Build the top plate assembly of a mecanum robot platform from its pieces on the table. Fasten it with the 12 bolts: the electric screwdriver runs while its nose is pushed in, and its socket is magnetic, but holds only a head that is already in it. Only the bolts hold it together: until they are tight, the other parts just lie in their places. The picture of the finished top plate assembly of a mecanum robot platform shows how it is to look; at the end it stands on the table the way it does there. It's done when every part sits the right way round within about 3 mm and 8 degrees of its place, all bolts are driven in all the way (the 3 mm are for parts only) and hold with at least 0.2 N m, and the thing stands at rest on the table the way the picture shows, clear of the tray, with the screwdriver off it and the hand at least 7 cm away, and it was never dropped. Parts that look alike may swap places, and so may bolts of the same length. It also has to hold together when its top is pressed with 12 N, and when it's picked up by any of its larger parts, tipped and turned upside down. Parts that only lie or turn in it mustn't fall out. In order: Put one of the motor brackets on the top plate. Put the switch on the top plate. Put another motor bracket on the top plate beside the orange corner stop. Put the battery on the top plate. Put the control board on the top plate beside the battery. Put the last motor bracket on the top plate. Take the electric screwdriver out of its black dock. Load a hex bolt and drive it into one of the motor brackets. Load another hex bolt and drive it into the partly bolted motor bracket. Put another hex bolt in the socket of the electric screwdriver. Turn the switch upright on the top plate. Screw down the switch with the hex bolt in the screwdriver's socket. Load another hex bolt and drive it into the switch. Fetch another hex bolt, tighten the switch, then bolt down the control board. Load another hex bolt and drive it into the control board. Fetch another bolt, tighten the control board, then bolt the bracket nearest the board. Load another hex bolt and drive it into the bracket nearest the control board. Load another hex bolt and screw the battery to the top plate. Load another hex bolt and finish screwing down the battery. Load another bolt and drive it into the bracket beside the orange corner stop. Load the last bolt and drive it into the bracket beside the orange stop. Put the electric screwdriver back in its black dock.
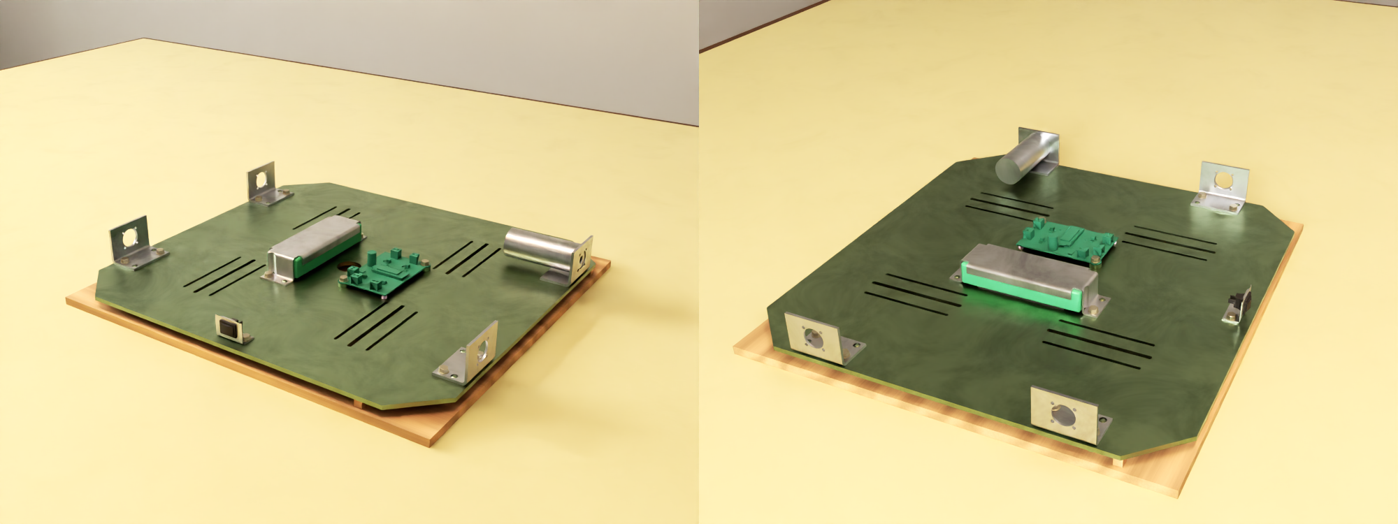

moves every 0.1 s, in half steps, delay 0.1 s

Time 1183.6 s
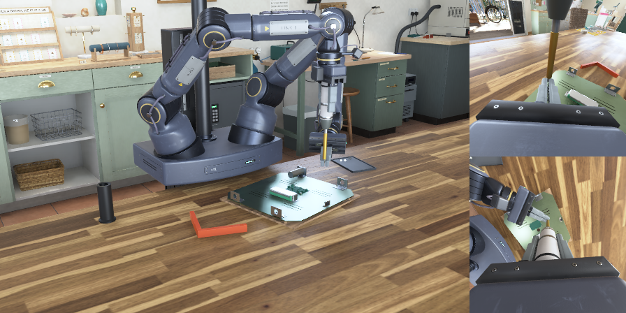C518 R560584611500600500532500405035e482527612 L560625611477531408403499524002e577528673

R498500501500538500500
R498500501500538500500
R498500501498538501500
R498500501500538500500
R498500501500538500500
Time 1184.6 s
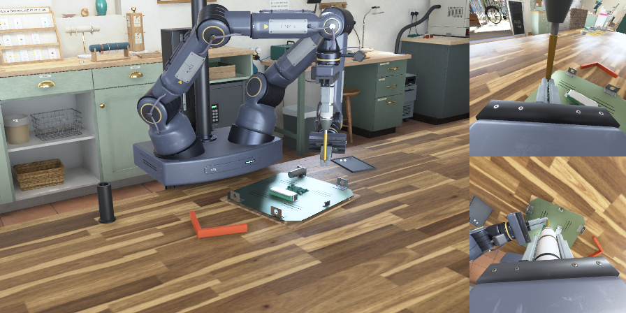C518 R560585611499600499461499408035e482525615 L560624611477531408403499524002e577528673

R496498501500538500500
R496496501500536500500
R497496503500536500500
R497498503500536500500
R496498501500524500500
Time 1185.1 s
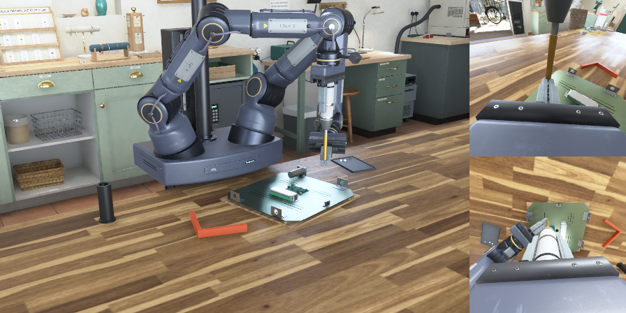C518 R560585611500600500431500428035e482523617 L560624611477531408403499524001e577528673

hold
hold
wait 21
L498498501500500500515
L498498501500500500508
hold
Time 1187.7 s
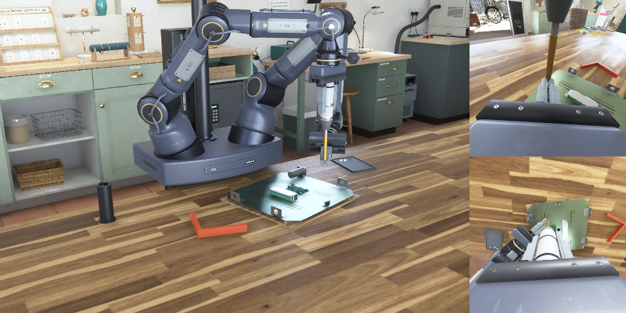C518 R560585611500600500426500433035e482523617 L560624611477531408403499524002e577528673

hold
hold
hold
R496494501
R498490501 L501500510
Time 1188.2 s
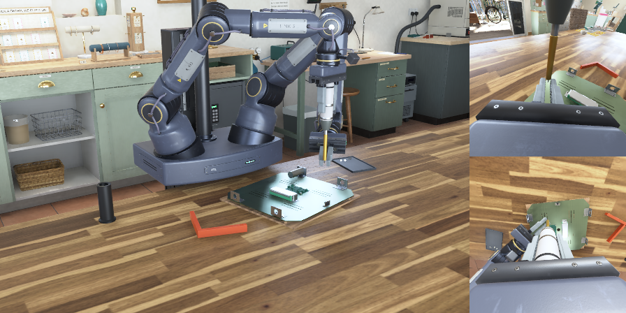C518 R560585611500600500426500433035e482523617 L560624611477531408403499524009e577528673

R498486501 L504500524500498500500
R497476503 L511502543505494503500
R495464503500500500500 L517502557512486507500
R483458507 L523502564519480509500e484472535
R466460513 L525504562521478511500
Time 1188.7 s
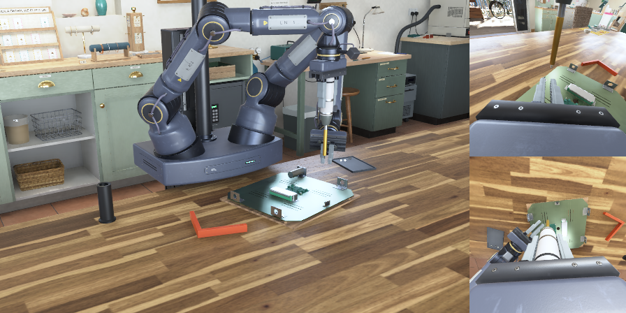C518 R560580611499600500426499433035e482523618 L563625619481535408402495518009e577526679

R448474516 L526506559524474512500
R439494520 L527508561524474514500
R437512519 L527506563524474514500
R439520518 L530506567524474512500
R443524517 L528506567524476512500
